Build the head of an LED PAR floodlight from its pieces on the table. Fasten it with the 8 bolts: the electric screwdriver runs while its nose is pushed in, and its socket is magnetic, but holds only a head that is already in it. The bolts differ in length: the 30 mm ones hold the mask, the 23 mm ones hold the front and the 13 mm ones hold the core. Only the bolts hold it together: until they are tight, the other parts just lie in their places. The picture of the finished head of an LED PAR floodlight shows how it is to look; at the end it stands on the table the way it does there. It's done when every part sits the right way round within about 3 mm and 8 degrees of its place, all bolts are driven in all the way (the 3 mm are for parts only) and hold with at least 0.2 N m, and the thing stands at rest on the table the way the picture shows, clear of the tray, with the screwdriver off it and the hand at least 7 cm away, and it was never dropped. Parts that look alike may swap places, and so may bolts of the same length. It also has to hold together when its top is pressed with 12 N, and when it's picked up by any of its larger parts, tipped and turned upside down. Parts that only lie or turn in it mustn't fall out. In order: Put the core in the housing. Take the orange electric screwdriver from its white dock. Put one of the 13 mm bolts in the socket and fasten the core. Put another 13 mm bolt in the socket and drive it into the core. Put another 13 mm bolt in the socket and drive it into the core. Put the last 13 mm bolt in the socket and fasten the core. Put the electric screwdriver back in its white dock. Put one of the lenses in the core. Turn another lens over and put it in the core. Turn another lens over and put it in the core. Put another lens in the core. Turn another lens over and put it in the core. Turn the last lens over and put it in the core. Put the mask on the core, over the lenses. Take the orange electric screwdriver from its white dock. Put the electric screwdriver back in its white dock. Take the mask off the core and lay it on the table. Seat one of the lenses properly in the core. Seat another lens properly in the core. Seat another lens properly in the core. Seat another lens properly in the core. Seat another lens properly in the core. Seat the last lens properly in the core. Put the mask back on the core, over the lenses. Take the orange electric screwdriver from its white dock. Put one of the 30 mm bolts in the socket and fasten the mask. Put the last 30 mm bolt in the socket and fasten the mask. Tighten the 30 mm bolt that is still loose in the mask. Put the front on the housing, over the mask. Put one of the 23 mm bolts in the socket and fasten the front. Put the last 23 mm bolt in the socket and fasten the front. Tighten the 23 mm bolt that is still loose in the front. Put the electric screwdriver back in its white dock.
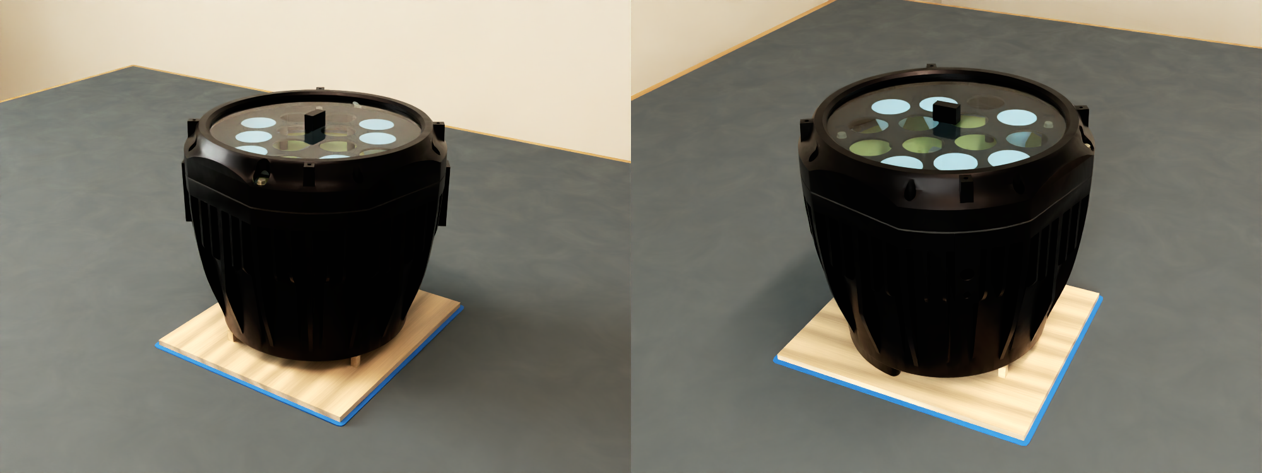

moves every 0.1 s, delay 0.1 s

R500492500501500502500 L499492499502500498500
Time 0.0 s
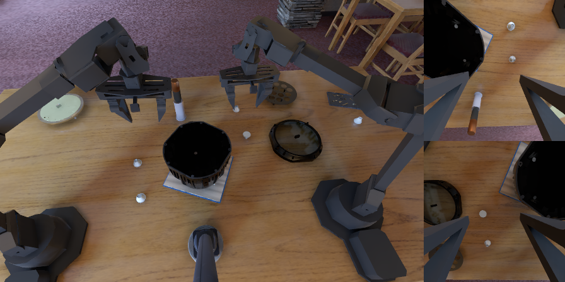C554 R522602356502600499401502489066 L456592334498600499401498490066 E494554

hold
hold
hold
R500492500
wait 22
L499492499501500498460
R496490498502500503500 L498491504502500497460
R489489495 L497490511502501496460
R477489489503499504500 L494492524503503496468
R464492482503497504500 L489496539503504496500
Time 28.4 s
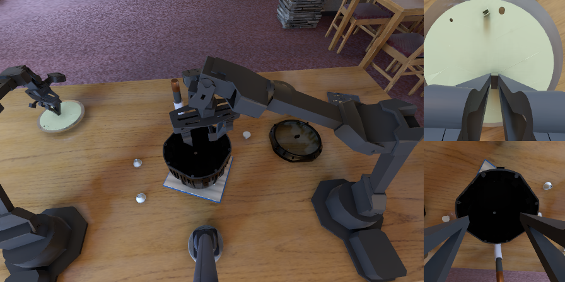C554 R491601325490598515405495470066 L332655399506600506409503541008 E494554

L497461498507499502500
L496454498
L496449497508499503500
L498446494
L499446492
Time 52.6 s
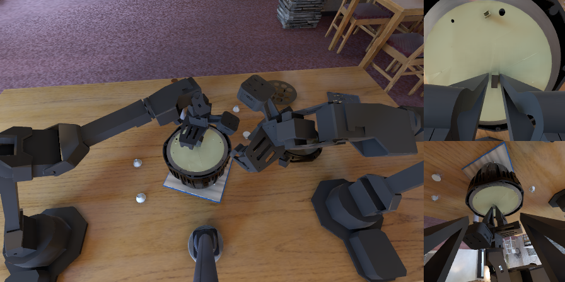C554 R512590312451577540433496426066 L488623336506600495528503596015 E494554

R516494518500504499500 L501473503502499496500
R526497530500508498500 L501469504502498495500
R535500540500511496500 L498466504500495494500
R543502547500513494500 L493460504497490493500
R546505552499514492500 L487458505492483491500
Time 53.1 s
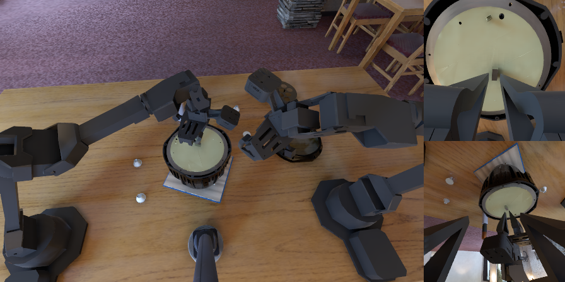C554 R519591320458580543428499431066 L488618336508600495527503596015 E494554

R543510555498515491500 L481460506487475490500
R536511559497516491500 L478463506483469489540
R529508563497516492500 L475467505479465490540
R524507566496516492500 L475469504476463490540
R523506568496515493500 L476468502475462490533
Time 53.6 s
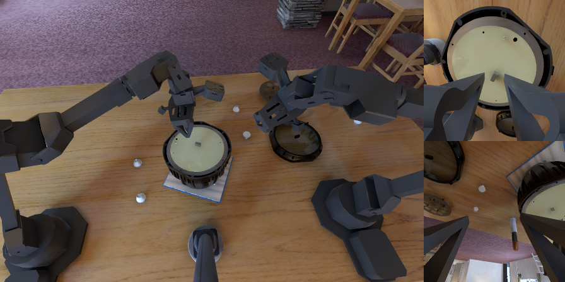C554 R535597345481586547415510448066 L480610338522594475486528595034 E494554

R525507568495515494500 L477466501474462490500
R530509568495515495500 L478464501474463490500
R534511566495515496500 L479462501473463491500
R538511563494514496500 L479461502472464491500
R542511560494513497500 L480461504471464491500
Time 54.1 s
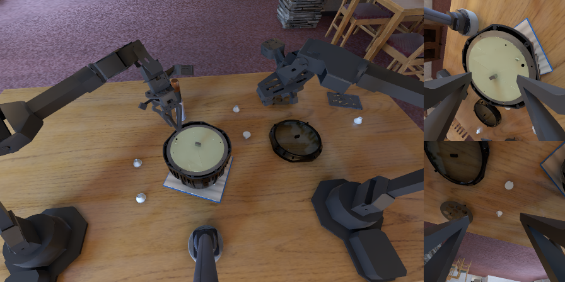C554 R546603368498591542408515463066 L473602340544581460450559563058 E494554

R546511557494513498500 L482464508471465491500
R550511554494513499500 L486470514471466491500
R553511550495513499500 L491480520472469492500
R553510546495513500500 L495488528471470492500
R552509541495512500500 L498493535470470491500
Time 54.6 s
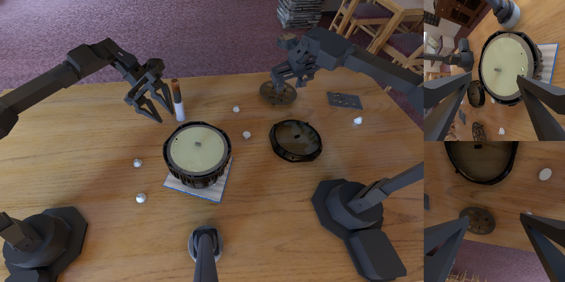C554 R565611389509594532404516478066 L468596345569559458437578506058 E494554

R552508537495511501500 L499498543468468491500
R556508536496510501500 L497502550467468491500
R561509534496511502500 L493503555466468491500
R566510532496512502500 L488504557466468490500
R568511528496512502500 L484506558466468490500
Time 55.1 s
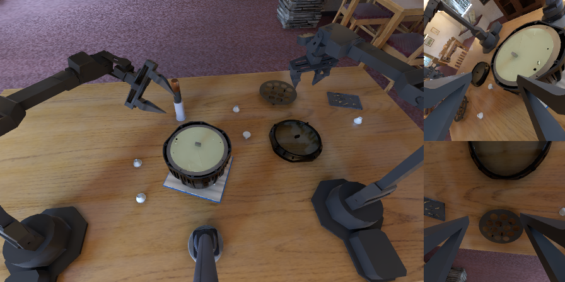C554 R590618403513597520401515492066 L466598364591532473458570442058 E494554

R569511524496512503500 L480508558466468489500
R569511522497511503500 L476510558466469488500
R568510523497511503500 L471511558465469488500
R567508525498510503500 L467512558466470487500
R565506528498510503500 L463513557467470487500
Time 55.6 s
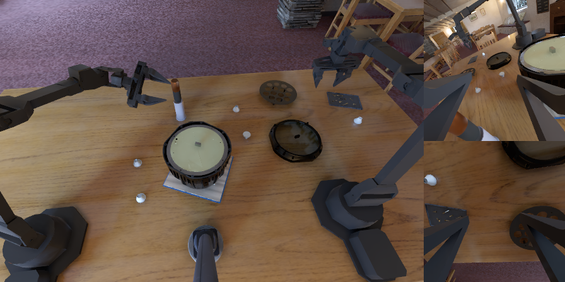C554 R617626411512599510401512506066 L458604387599514502498534406058 E494554

R564504531499509503500 L465513554470473487500
R565504533499509503500 L473511549476477488500
R566504533500508503500 L486507539483483489500
R566505530500508504500 L501504526490489492500
R564506525500507503500 L511499516495495495500
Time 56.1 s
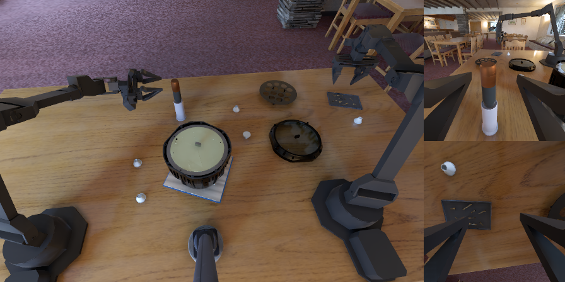C554 R639631422509599504402508515066 L449612403596506527527501404058 E494554

R559506519501506503500 L514494508
R550504513501505502500 L514490503
R537501509 L509488502
R524497506
R513493505503501500500
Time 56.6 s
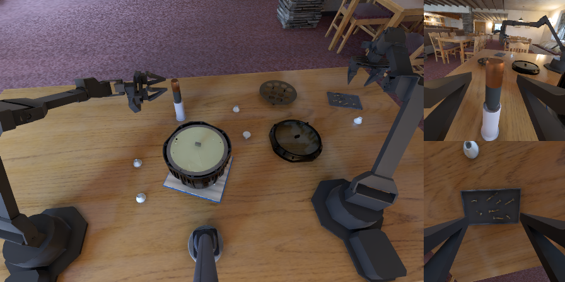C554 R659636427505600501403505523066 L452614406595505529530497405058 E494554

hold
hold
hold
hold
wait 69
R503490502503502499460 L504488501
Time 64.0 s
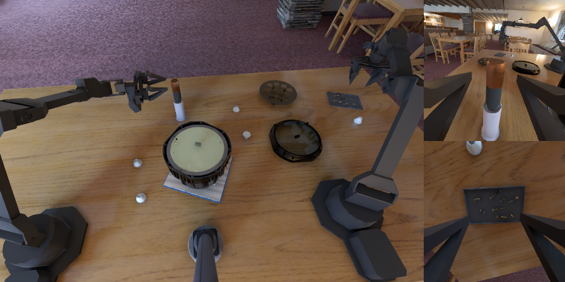C554 R661637427505600502403504523066 L452614406595505529530497405058 E494554

R504491503503507499460 L506488502503499498500
R505492503503515500460 L511490503
R506494504504523500460 L517493503504500497500
R508495505504531500500 L522494504
R510496506505538500500 L525493504504500497500
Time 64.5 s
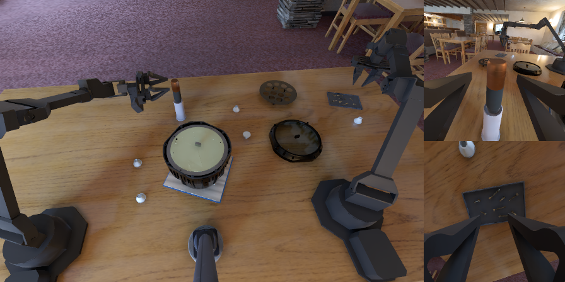C554 R661638428505600501408504539030 L454615407595504530531497405058 E494554

R510496506505541500500 L525491505503500497500
R510496505505541500500 L523490505
R510496505505541500500 L518488504
R511496505505542500500 L513488503
R512497506506544500500
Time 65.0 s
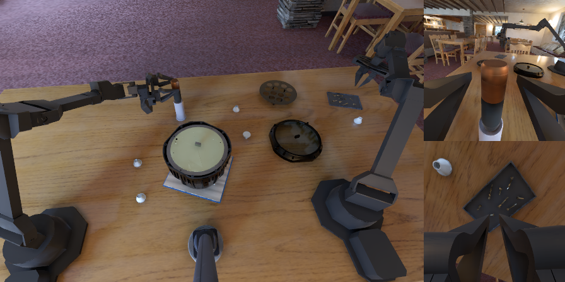C554 R663640429505600501444501583013 L462617408595503530530497405058 E494554

R512497506506545500500
R512498505506546500500 L504486502503500498460
R512497505505546500500 L503486501503500498460
R512497506505545500500 L503486501503500498460
R512497505505545500500 L503486501503500498460
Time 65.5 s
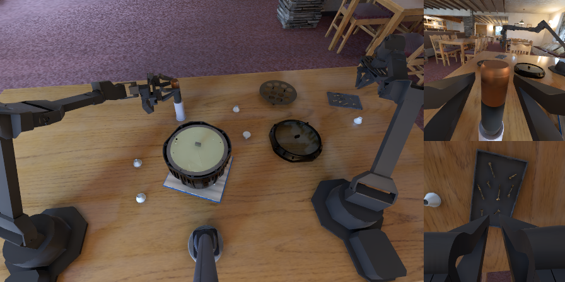C554 R666644430505600502511498599013 L463617408595503531531497405040 E494554

R511497505505545500500 L503486500503500498460
R511497505506545500500
R510502504505540500500
R509508502504533500500
R508514500502524500500
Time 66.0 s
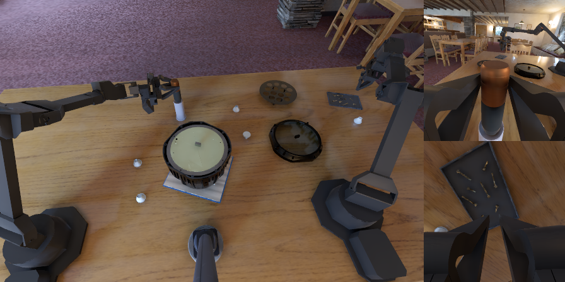C554 R669647431505600502562495579013 L463617408595503531531497405031 E494554

R507521498501517500500
R507522498501511500500
R507520499
R507514499
R506507500502501500500
